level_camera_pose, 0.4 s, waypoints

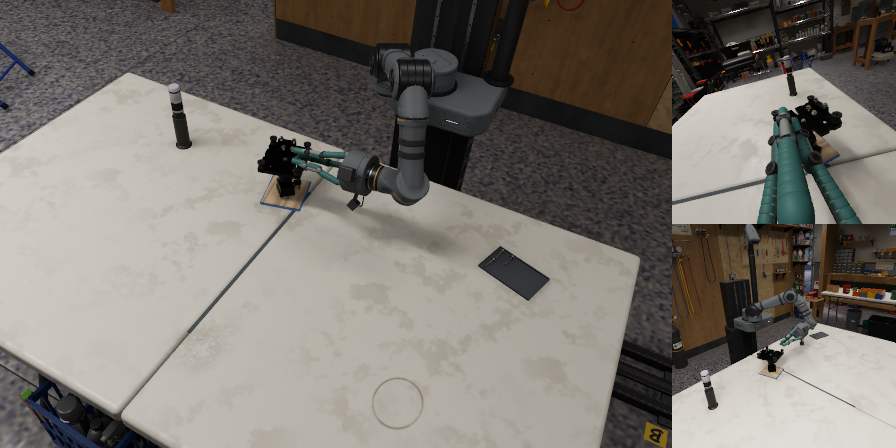R -55 913 1145, -87 12 48, 37 -48 79, 14. Base. Camera 1098, 3 71 71, 100 -4 0
R486728536413512548537452579014 B500500500

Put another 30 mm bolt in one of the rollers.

R486729536413512548537452579000
